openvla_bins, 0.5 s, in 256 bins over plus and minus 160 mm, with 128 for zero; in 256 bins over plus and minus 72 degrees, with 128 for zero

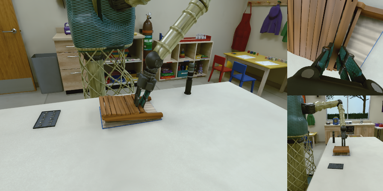R -22 36 917, -32 89 34, 90 18 39, 20. Base. Camera 517, 2 -89 -45

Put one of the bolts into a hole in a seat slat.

128 128 128 128 128 128 81 128 128 128
